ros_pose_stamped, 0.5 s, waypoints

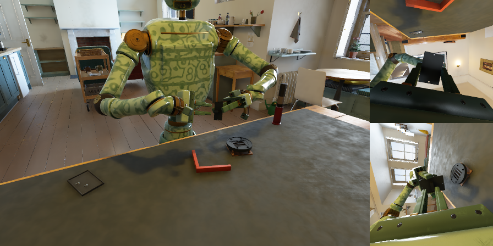R 460 -94 975, 2 97 -26, 33 -25 -91, 20. L 458 -34 962, 12 -98 -15, 94 7 33, 48. Base. Camera 1074 -507 1252, -81 42 -41, 46 89 -1
right_pose: {position: {x: 0.4600, y: -0.0935, z: 0.9746}, orientation: {x: -0.783, y: -0.127, z: -0.112, w: 0.599}}
right_gripper: {position: 0.0197}
left_pose: {position: {x: 0.4581, y: -0.0345, z: 0.9621}, orientation: {x: 0.591, y: 0.477, z: -0.342, w: 0.554}}
left_gripper: {position: 0.0477}
base: {forward: 0.0000, left: 0.0000, turn_left: 0.000}

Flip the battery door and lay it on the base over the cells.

right_pose: {position: {x: 0.4596, y: -0.0586, z: 0.9627}, orientation: {x: -0.781, y: -0.127, z: -0.115, w: 0.601}}
right_gripper: {position: 0.0196}
left_pose: {position: {x: 0.4581, y: -0.0344, z: 0.9621}, orientation: {x: 0.591, y: 0.477, z: -0.342, w: 0.554}}
left_gripper: {position: 0.0378}
